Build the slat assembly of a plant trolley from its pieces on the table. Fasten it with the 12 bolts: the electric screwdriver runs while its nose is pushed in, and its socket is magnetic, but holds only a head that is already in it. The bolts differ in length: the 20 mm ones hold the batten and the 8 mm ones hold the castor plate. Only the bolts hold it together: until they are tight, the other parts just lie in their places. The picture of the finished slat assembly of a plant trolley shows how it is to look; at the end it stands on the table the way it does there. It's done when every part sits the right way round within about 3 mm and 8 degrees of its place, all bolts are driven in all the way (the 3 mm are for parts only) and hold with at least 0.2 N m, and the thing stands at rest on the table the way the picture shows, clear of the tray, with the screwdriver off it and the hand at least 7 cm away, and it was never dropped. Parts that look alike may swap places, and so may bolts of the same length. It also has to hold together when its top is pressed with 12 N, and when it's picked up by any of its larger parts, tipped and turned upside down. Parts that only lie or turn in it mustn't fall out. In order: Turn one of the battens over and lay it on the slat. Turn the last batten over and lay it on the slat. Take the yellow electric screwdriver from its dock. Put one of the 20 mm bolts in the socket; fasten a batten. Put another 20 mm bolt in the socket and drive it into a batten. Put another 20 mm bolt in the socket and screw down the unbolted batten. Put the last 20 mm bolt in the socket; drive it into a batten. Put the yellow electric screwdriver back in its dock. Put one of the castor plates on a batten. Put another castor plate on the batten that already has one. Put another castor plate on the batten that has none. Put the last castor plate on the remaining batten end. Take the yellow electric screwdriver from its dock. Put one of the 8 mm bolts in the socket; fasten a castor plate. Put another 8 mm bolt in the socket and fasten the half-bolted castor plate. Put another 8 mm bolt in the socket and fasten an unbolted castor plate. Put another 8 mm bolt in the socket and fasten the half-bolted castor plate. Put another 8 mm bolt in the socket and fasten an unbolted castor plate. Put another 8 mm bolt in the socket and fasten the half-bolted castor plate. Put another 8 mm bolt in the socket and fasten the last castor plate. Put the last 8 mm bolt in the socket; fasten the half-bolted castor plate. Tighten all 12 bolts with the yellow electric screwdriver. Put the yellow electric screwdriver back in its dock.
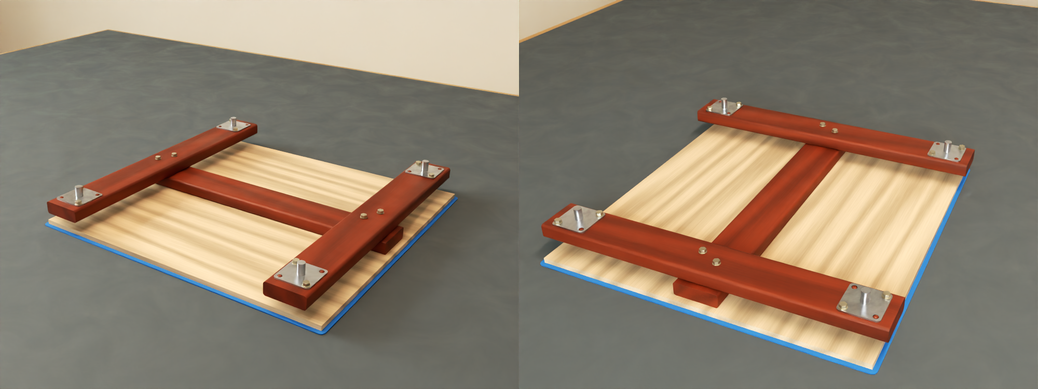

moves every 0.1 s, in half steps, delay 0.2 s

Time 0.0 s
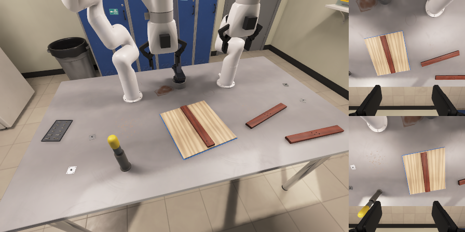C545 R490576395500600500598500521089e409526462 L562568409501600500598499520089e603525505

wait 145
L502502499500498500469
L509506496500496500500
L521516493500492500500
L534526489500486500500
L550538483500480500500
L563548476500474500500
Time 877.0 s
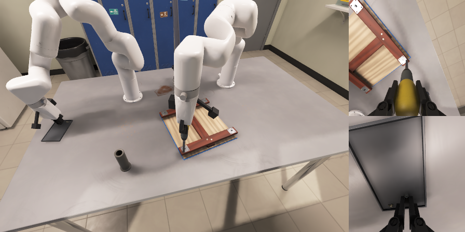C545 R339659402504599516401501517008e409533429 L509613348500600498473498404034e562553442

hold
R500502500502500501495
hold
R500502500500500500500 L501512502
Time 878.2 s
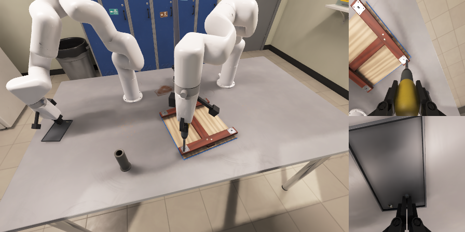C545 R339659402503599517401501517002e409533429 L509609349500600499473499404034e562553442

L506468510
L505476505
L503486503
hold
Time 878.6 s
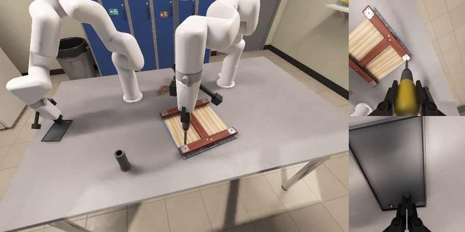C545 R339659402503599517401501517002e409533429 L510601351500600499473499404034e562551443

hold
L498498499
hold
hold
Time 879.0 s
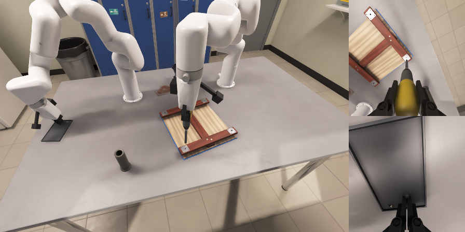C545 R339659402503599517401501517002e409533429 L510600352500600499473499404034e563551444

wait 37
L499498502
R499500502 L499496504499504502500
R499494502 L495492509499512504500
R500484500 L491486516496522507500
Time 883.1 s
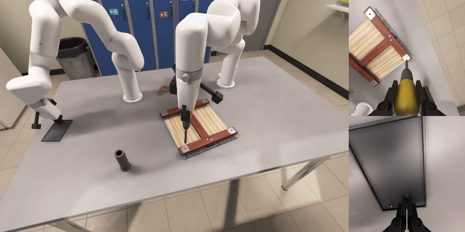C545 R339659402503599517401501517002e409533429 L510600352500600499473499404034e563551444

R501474498 L487484525495530511500
R507464496501496498500 L483478533492540514500
R520460495499490496500 L482476535491546516500
R539460488498482491500 L481474538489550516500
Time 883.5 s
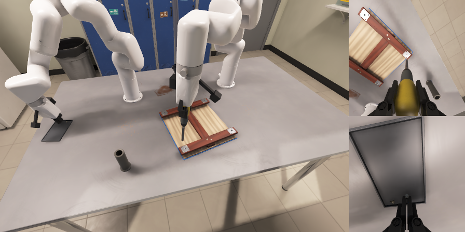C545 R339656402503599517401501517002e410531431 L508598355495600497458495409034e566545448

R558468485499476487500 L479474540488550515500
R577478478498468483500 L476474541485550517500
R590484475498460479500 L476474541483550516500
R599488473498456477500 L477472539479550515500
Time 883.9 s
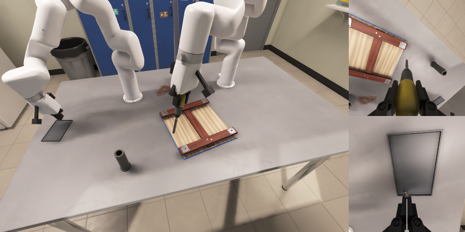C545 R347648400507598516400507505002e415527439 L504593363482598494430482431034e572535458

R599488473496456476500 L477476539480548513500
R599490473492456475500 L480482536482542512500
R599490471490456475500 L483488533483536510500
R601490472490458476500 L485496525485528508500
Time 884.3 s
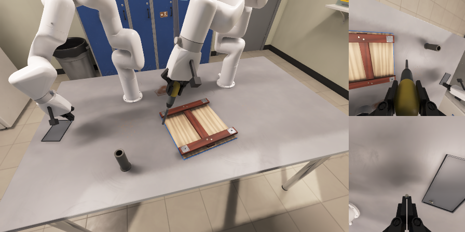C545 R367645395517597518406522473002e420525445 L499588372468594490412466465034e577529467

R601490472490458476500 L487504517490518506500
R601490472488458476500 L495510505495510503500
R598490475488460476500 L494508500
R599488473486458475500 L496508501
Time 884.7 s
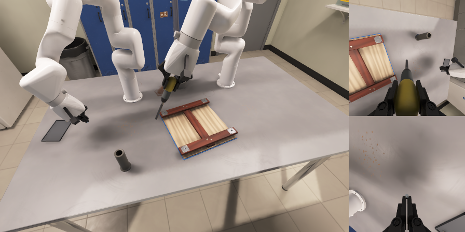C545 R390643389528594519425534442002e423524449 L496587378460591488409459489034e580527473

R600490476484458475500 L498506501
R599490473482460476500
R601490474482460476500
R599490473482462476500
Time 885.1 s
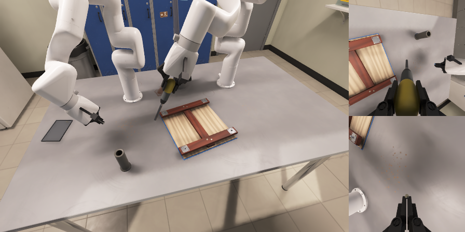C545 R411640384538590520454537419002e425524450 L495589378460591488409458491034e580527473

R602490470478462475500
R602488470478462475500
R600484469476462475500
R599488473475464477500
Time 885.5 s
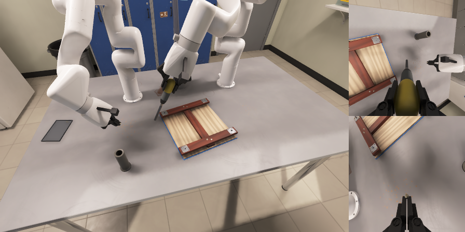C545 R433638378548586520486530406002e427524449 L495589378460591488409459491034e580527473

R596492477477468477500
R590494481481472480500
R575492485483480485500
R562492492486486490500
